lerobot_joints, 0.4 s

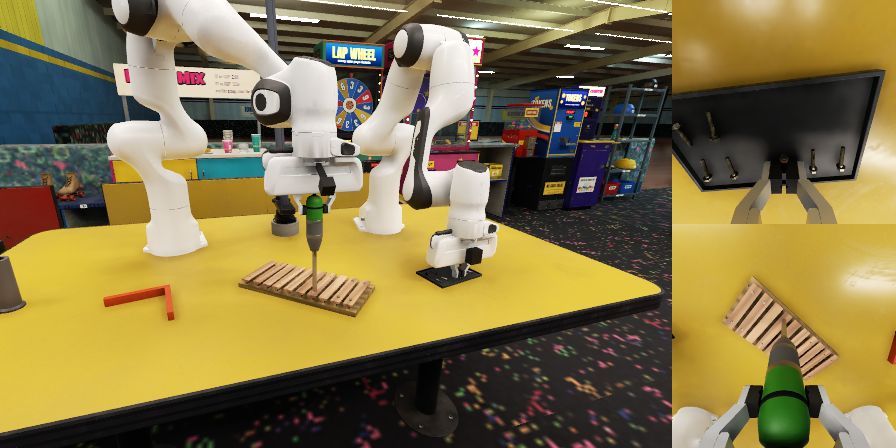R joints 18 11 20 123 -5 48 42, 497 -13 221, -2 -1 -100, 0 -100 1, 36. L joints -8 24 3 147 -10 9 10, 493 381 16, 0 1 -100, -9 100 1, 3. Camera 1155 -174 401, -91 29 -30, 30 95 1
{"right_j1.pos": 18.4, "right_j2.pos": 10.7, "right_j3.pos": 20.4, "right_j4.pos": 122.9, "right_j5.pos": -4.6, "right_j6.pos": 48.0, "right_j7.pos": 41.7, "right_grip.pos": 45, "left_j1.pos": -7.6, "left_j2.pos": 24.0, "left_j3.pos": 3.1, "left_j4.pos": 147.0, "left_j5.pos": -9.8, "left_j6.pos": 9.1, "left_j7.pos": 10.0, "left_grip.pos": 4}

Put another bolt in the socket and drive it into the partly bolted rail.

{"right_j1.pos": 18.3, "right_j2.pos": 10.6, "right_j3.pos": 20.5, "right_j4.pos": 123.0, "right_j5.pos": -4.1, "right_j6.pos": 47.8, "right_j7.pos": 41.3, "right_grip.pos": 0, "left_j1.pos": -7.6, "left_j2.pos": 23.9, "left_j3.pos": 3.1, "left_j4.pos": 147.0, "left_j5.pos": -9.8, "left_j6.pos": 9.1, "left_j7.pos": 10.0, "left_grip.pos": 8}
